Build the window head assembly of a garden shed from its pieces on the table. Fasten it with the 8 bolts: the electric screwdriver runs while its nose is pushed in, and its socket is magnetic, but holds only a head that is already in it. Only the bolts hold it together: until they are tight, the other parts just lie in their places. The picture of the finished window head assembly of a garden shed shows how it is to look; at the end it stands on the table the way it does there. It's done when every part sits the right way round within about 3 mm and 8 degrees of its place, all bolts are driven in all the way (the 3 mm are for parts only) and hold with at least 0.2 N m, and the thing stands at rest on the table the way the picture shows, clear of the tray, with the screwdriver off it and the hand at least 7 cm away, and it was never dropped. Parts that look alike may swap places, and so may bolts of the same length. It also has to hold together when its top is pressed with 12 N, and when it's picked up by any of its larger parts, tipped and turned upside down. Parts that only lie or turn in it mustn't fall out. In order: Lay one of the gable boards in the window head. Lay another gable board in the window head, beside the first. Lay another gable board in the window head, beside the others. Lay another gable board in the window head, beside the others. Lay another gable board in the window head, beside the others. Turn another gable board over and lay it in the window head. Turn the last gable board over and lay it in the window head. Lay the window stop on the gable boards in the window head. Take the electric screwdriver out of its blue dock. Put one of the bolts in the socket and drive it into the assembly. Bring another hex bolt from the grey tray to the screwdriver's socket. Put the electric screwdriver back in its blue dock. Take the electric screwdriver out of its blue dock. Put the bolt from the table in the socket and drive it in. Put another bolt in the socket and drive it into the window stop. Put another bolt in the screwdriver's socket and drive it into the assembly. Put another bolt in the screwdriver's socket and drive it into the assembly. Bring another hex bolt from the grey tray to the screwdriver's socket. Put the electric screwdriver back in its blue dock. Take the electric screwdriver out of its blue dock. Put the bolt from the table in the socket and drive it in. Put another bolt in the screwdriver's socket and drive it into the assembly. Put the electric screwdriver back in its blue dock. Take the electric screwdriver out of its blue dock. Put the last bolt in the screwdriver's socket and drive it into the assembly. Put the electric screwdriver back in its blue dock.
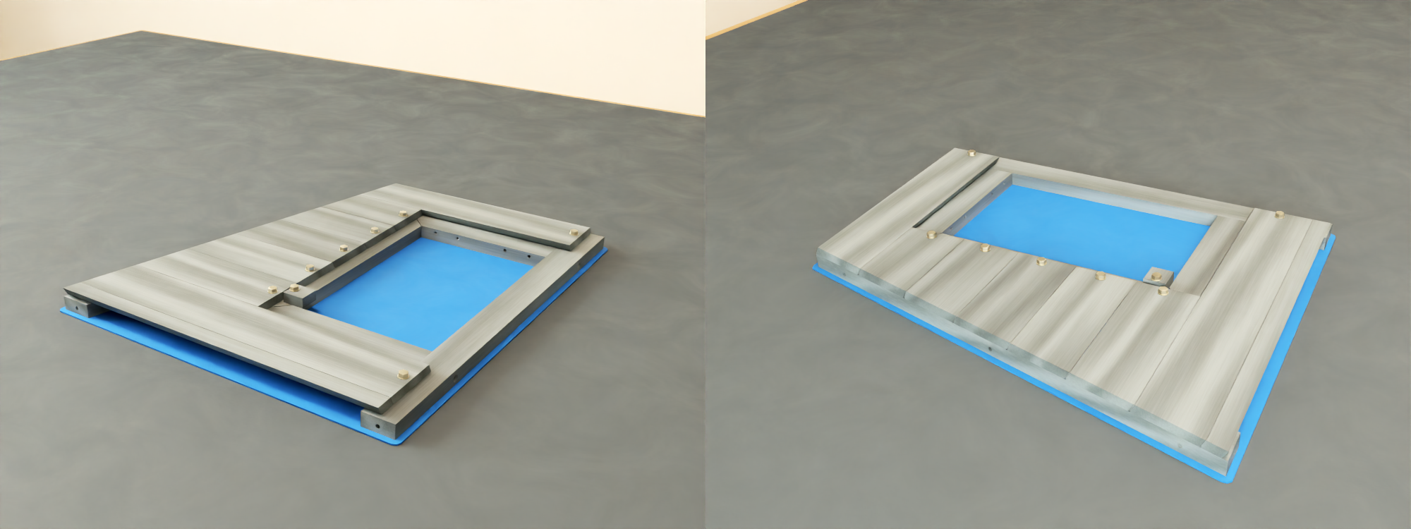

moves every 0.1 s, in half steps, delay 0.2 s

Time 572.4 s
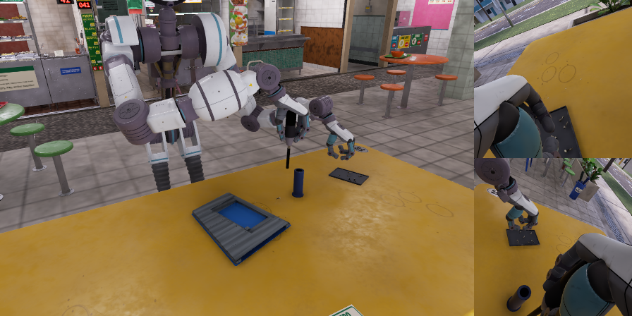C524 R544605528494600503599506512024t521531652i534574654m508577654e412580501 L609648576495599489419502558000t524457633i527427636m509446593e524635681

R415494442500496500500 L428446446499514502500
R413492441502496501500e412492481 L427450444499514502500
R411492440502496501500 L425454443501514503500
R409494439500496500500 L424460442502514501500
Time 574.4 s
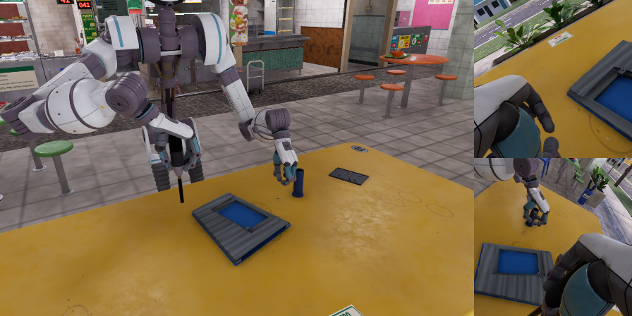C524 R455601467496600502596503526024t520531652i534574654m508577654e334571501 L543655528489599494457501590000t524457633i527427636m509446593e518641661

R494496495 L503510504
hold
hold
hold
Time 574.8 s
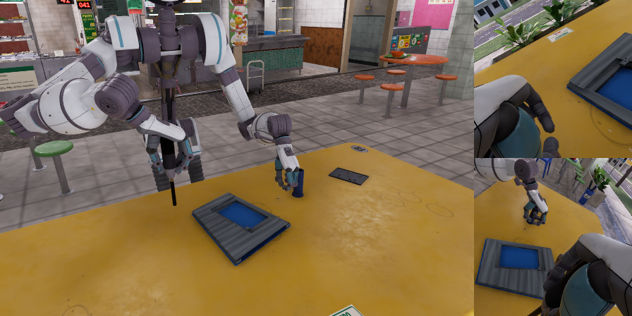C524 R452600464496600502596504526024t520531652i534574654m508577654e333571502 L544658529489599494457501590000t524457633i527427636m509446593e518642663

hold
hold
L500500500
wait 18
Rm500482491
hold
hold
hold
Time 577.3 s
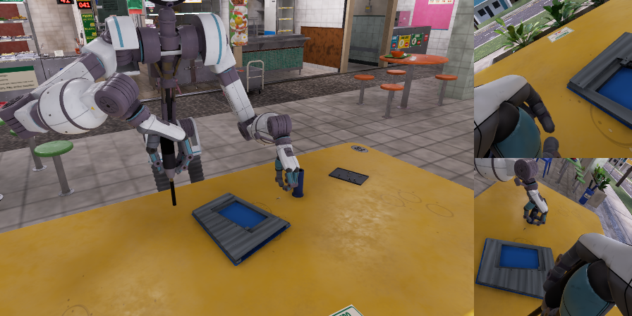C524 R452600464496600502596504526024t520531652i534574654m508577654e333571502 L544658529489599493457501590000t524457633i527427636m509446593e518642663

hold
Ri497483493
hold
hold
hold
hold
hold
hold
hold
Ri497484494
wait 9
L498508504
L495518506
L490532513
L486540516
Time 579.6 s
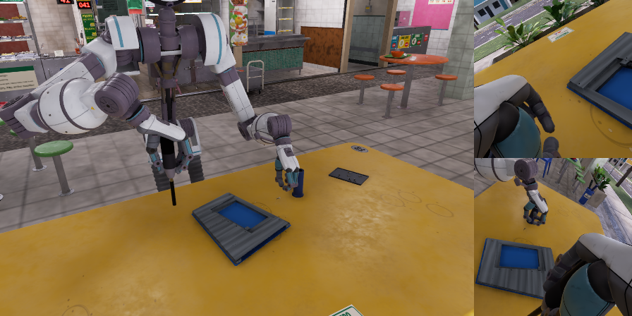C524 R452600464496600502596504526024t520531652i534574654m509577654e333571502 L544660530489599494457501590000t524457633i527427636m509446593e517642664

L485544513
L489540510
L493528506
L496518503
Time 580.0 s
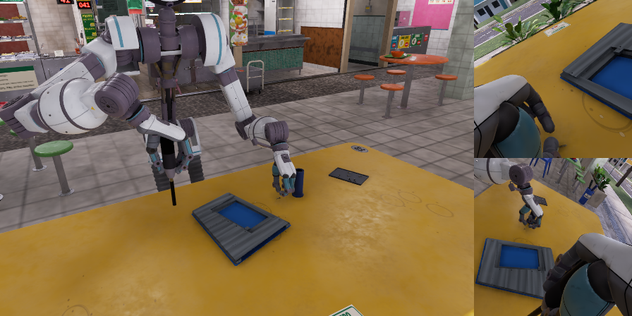C524 R452600464496600502596504526024t520531652i534574654m509577654e333571502 L541669533489599494457501590000t524457633i527427636m509446593e513643669

hold
L500502500
hold
hold
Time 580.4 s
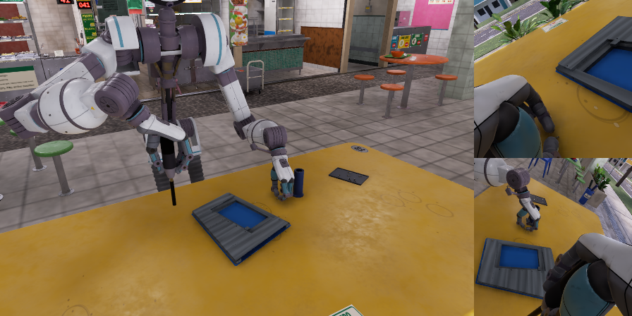C524 R452600464496600502596504526024t520531652i534574654m509577654e333571502 L540672533489599493457501590000t524457633i527427636m509446593e512643669

hold
L500500500
L500506500
L500512500
L499512502
L499512502
hold
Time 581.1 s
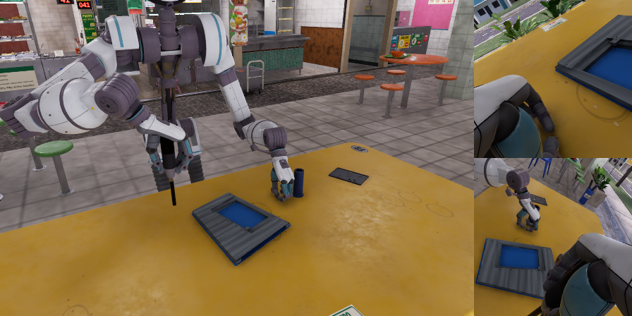C524 R452600464496600502596504526024t520531652i534574654m509577654e333571502 L540673533489599493457501590000t524457633i527427636m509446593e511643670

L500508500
Lt501500501
L500506500
hold
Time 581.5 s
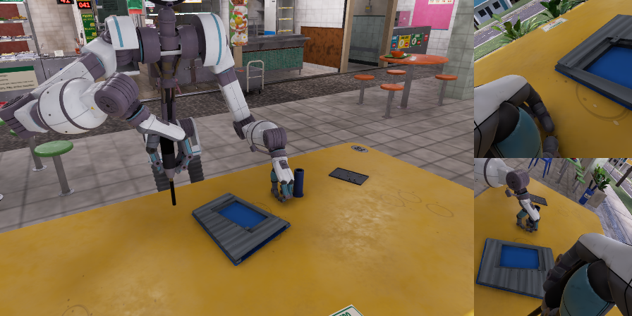C524 R452600464496600502596504526024t520531652i534574654m509577654e333571502 L540673533489599493457502590000t524457633i527427635m509446593e511643670

Li500501500
L500504500
Lt500498499i500503499m500500498
Lt501495498i501505498m500501496
hold
L499504502t501496499i501504499m500500496
Lt500497500m500500496
